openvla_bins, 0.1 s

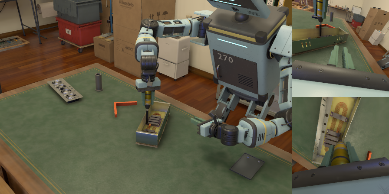R 9 26 1559, -1 89 46, -95 13 -27, 32. L 228 108 1481, -57 -24 79, 82 -26 51, 12. Base. Camera 918, 2 -88 -48

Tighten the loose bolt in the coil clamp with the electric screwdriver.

128 128 128 128 128 128 1 128 128 128 128 128 128 28 128 128 128
